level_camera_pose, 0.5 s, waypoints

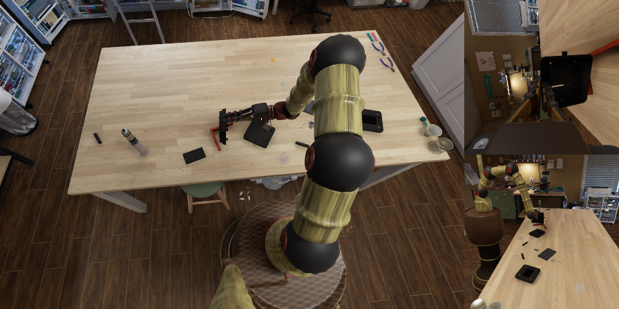R -20 781 532, -97 24 -1, 24 97 0, 2. Base. Camera 969, 0 91 42, 100 0 0
R495695383403524499524597500002 B500500500

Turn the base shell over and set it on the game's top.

R511693387434563540554577467000
